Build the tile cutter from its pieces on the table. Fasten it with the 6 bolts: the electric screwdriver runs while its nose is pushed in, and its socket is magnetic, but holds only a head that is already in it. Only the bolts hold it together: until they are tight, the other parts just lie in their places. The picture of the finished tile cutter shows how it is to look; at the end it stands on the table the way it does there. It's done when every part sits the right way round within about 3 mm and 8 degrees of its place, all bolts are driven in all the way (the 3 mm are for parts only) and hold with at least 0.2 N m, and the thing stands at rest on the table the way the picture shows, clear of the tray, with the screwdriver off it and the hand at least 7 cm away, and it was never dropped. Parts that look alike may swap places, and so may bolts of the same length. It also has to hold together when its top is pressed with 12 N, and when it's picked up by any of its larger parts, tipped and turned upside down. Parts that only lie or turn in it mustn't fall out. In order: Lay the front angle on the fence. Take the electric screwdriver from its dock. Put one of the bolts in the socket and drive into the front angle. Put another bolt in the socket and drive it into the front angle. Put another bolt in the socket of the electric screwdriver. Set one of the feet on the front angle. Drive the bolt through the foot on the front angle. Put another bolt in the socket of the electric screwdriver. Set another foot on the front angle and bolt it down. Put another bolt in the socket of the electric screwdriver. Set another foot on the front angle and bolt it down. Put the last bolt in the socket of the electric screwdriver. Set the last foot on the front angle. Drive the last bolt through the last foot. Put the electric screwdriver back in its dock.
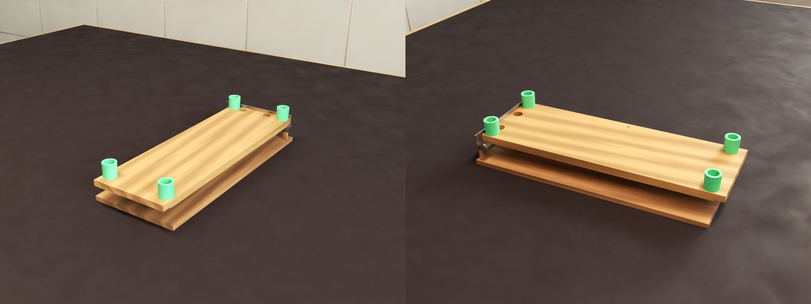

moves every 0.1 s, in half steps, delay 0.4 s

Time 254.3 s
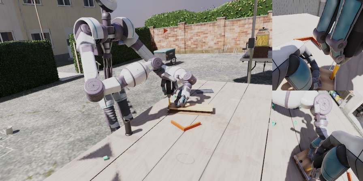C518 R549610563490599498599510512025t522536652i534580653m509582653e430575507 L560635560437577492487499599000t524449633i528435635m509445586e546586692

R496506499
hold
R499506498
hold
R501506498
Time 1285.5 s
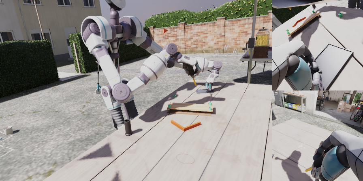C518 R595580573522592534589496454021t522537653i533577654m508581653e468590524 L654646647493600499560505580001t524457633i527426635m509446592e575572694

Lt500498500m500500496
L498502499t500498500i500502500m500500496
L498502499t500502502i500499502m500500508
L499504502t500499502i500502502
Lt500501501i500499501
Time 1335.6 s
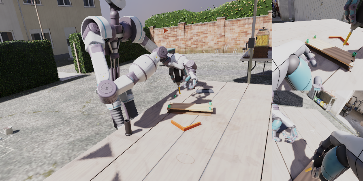C518 R566590567502599513600499498021t522537653i534577654m508581653e450577498 L594623613445580475458500591015t524467633i526417635m508446593e554557742

R449502480490480506500 L467504530504528476500
R451500481490480506500 L465508528502528478500
R455500484492482506500 L465512528502528478500
R461500485495484505500 L465514528500528477500
R466500489495486505500 L468524526499524479500
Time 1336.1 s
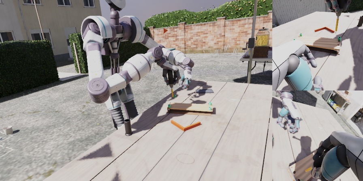C518 R553591561496600505598503517021t523537653i534577654m508581653e440570489 L586623621459591493483500599015t524467633i526417635m508446593e556548748

R472498490495488505500 L469536523500520484500
R479498492497492503500 L477540515501512490500
R485498494498494501500 L486536506
R489498495498496501500 L494524500
R495498496499498502500
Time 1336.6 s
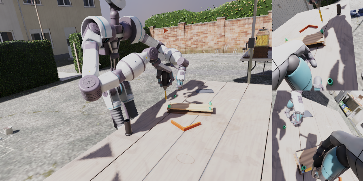C518 R541591557492600497594509532021t523537653i534577654m508581653e431564484 L577628629479598501508500600015t524467633i526417635m508446593e555541753

R500498500
hold
hold
hold
hold
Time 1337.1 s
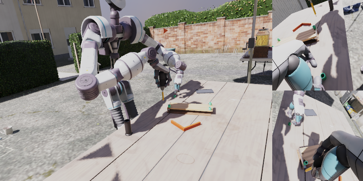C518 R537591555490599494592511537021t523537653i534577654m508581653e428562482 L574635631484599503514500599015t524467633i526417635m508446593e552543753

hold
hold
hold
hold
hold
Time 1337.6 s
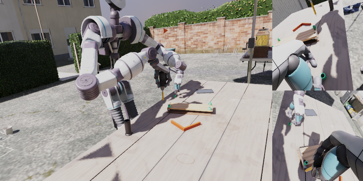C518 R537592555490599494592512537021t523537653i534577654m508581653e429562482 L574635631484599503514500599015t524467633i526417635m508446593e552543753

hold
hold
hold
hold
hold
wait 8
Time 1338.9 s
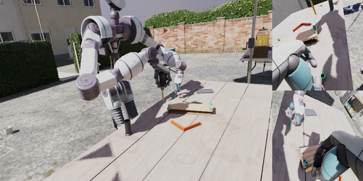C518 R537592555490599494592512537021t523537653i534577654m508581653e429562482 L574635631484599503514500599015t524467633i526417635m508446593e552543753

hold
hold
hold
hold
hold
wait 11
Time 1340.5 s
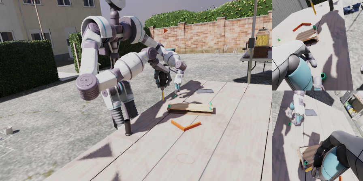C518 R537592555490599494592512537021t523537653i534577654m508581653e429562482 L574635631484599503514500599015t524467633i526417635m508446593e552543753

hold
hold
hold
hold
hold
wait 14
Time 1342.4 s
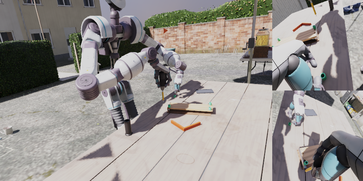C518 R537592555490599494592512537021t523537653i534577654m508581653e429562482 L574635631484599503514500599015t524467633i526417635m508446593e552543753

hold
hold
hold
hold
hold
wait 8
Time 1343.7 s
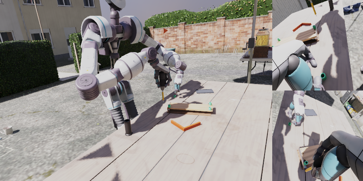C518 R537592555490599494592512537021t523537653i534577654m508581653e429562482 L574635631484599503514500599015t524467633i526417635m508446593e552543753

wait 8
L498504499
L496518499
L494534498
L494538498
L494536498
L496528499
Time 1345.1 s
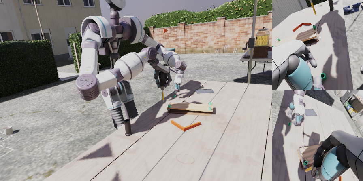C518 R537591555490599494592512537021t523537653i534577654m508581653e429562482 L574635631484599503514500599015t524467633i526417635m508446593e552543753

L496522501
hold
hold
L500500500
Lt500496500i500503500
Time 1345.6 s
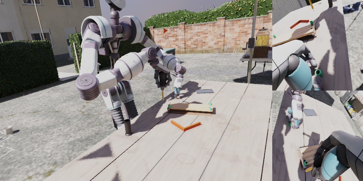C518 R537592555490599494592512537021t523537653i534577654m508581653e429562482 L573644631484599503514500599015t524467633i526417635m508446593e550550751

Lt500495500i500505500
hold
Li500503500
Lt500503500i500501500
Lt500501499i500502499m501500497
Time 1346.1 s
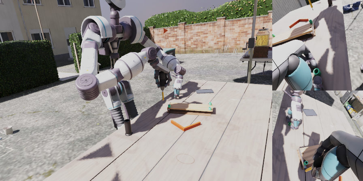C518 R537592555490599494592512537021t523537653i534577654m508581653e429562482 L572646631484599503514500599013t524466633i526418635m508446593e549551751

Lt500499499i500503499m501501496
hold
Lt500498500i500503500m500500496
Lt500498500i500502500m500500496
Li500502500m500500496
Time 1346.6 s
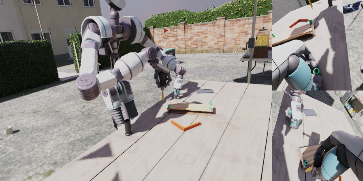C518 R537592555490599494592512537021t523537653i534577654m508581653e429562482 L572646631484599503514500599010t524464633i526421635m508446593e549551751

Ri498492498 Lt500497500i500502500m500500496
Lm500500496
Lt500497499i500503499
Lm500499498
Lt500497499m500498498
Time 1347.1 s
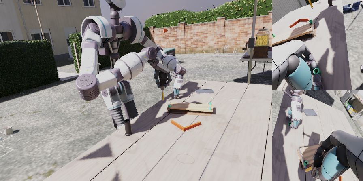C518 R537592555490599494592512537021t523537653i534577654m508581653e429562482 L572646631484599503514500599005t524462632i527425634m509446586e549551751

hold
hold
Ri499492497 Li501503499
hold
Lt501497499
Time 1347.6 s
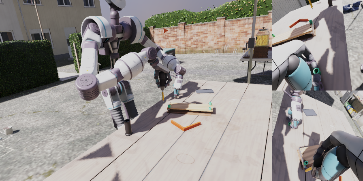C518 R537592555490599494592512537021t523537653i533577654m508581653e429562482 L572646631484599503514500599004t524460632i527426635m509445582e549551751

Li500503499
hold
hold
hold
hold
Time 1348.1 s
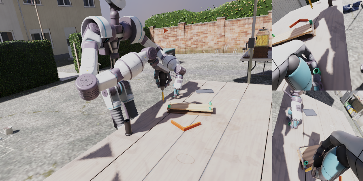C518 R537592555490599494592512537021t523537653i534577654m508581653e429562482 L572646631484599503514500599004t524460633i527426635m509444581e549551751

hold
hold
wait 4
L500492500
L499476498
L498456491
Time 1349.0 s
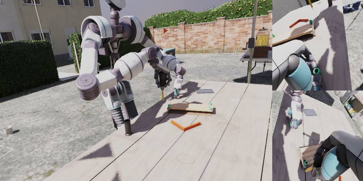C518 R537592555490599494592512537021t523537653i534577653m508581653e429562482 L572646631484599503514500599004t524460633i527426635m509444581e549551751

L494438476
L492426461
L489422443
L484434429
L479458416499500502500
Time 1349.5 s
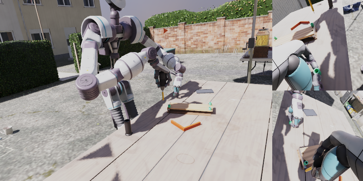C518 R537591555490599494592512537021t523537653i534577653m508581653e429562482 L572639629484599503514500599004t524460633i527426635m509444581e551548751

L476480406
L478494399499500502500
L481500395
L481504395
L479510401
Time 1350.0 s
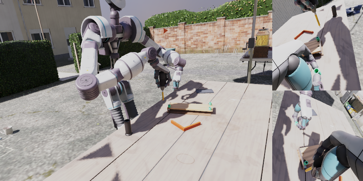C518 R537592555490599494592512537021t523537653i534577653m508581653e429562482 L568623611484599503514499599004t524460633i527426635m509444581e556553745

L479522418
L483532439
L490536468
L497528489
L500516500
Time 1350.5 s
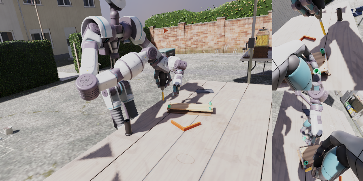C518 R537592555490599494592512537021t523537653i534577653m508581653e429562482 L562625584483598503514499599004t524460633i527426635m509444581e557574721

hold
hold
hold
hold
hold
